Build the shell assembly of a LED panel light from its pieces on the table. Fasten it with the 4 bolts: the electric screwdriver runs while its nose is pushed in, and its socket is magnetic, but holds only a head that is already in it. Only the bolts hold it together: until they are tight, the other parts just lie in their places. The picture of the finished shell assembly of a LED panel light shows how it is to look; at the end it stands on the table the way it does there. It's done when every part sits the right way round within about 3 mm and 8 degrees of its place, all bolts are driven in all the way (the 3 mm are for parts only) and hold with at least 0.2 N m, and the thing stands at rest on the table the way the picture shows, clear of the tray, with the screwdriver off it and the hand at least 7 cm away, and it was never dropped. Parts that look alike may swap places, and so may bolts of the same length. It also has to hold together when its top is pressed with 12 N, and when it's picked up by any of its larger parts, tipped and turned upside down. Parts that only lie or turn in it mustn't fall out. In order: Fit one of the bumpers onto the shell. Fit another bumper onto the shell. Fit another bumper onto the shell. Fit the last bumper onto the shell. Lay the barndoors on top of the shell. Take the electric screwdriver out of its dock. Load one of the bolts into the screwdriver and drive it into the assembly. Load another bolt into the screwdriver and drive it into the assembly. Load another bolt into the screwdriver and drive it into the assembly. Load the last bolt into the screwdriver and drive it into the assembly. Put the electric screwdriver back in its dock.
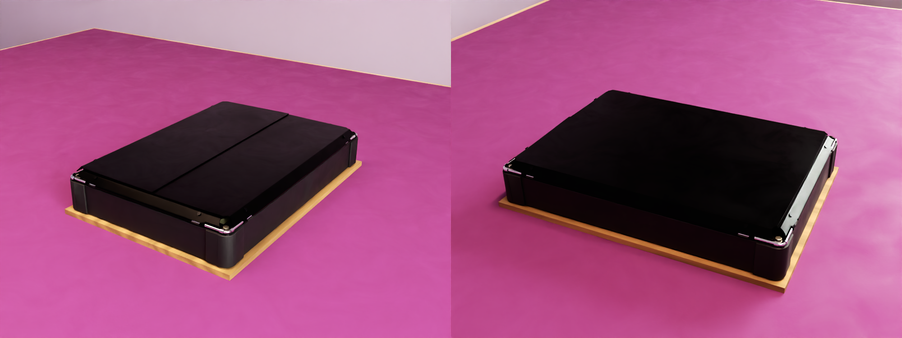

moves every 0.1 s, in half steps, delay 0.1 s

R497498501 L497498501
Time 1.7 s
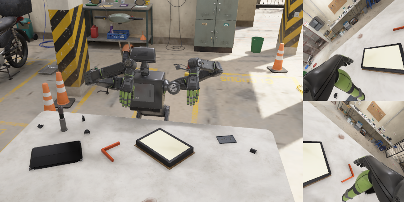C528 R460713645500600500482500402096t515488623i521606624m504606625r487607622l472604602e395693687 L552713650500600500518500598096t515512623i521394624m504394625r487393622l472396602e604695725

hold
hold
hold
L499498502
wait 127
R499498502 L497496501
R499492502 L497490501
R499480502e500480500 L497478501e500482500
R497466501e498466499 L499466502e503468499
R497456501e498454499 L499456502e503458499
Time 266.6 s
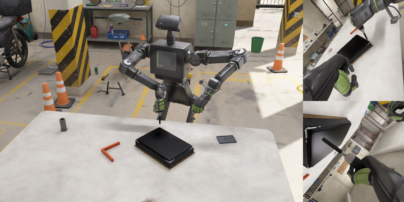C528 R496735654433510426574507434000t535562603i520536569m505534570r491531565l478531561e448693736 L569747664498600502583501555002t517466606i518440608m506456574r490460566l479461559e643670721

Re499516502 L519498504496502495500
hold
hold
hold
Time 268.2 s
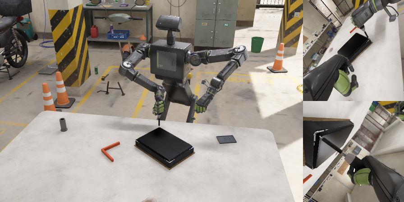C528 R494739655433510426574508434000t535562603i520536569m506534570r491531565l478531561e447697737 L573747664500600500584500554002t517466606i518440608m506456574r490460566l479461559e643666723

hold
hold
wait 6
R498498503i500509491
R499500502
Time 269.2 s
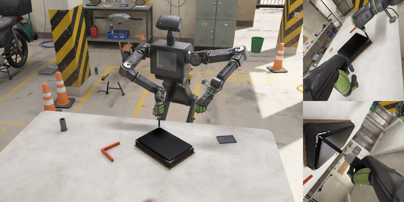C528 R494741655433510426574508434000t535562603i520536569m505534570r491531565l478531561e447698737 L573747664500600500584500554002t517466606i518440608m506456574r490460566l479461559e643666723

R500500500
R500500500m500511487
R499500502
R501500503
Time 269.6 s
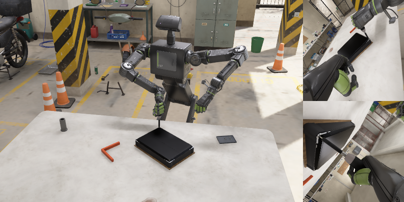C528 R494742654433510426574508434000t535562603i520536569m505534570r491531565l478531561e448699737 L573747664500600500584500554002t517466606i518440608m506456574r490460566l479461559e643666723

R499500504
R498500506
R498500506
R497500505
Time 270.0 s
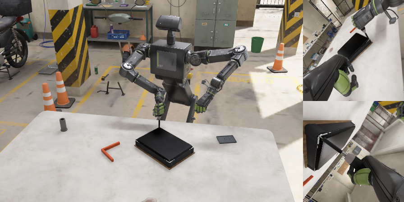C528 R494742655433510426574508434000t535562603i520536569m505534570r491531565l478531561e448699737 L573747664500600500584500554002t517466606i518440608m506456574r490460566l479461559e643666723

R496502502
hold
R497500501m500512488
R498500499
